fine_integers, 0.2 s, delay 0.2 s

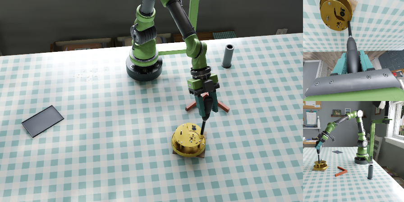R 454 183 979, 56 16 -81, -29 96 -1, 39. Camera 1229 -98 1974, -64 7 -76, 11 99 0
45418,18346,97945,-3672,24990,1073,3916

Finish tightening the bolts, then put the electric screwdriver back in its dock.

45400,18393,97562,-3607,25049,1129,2916
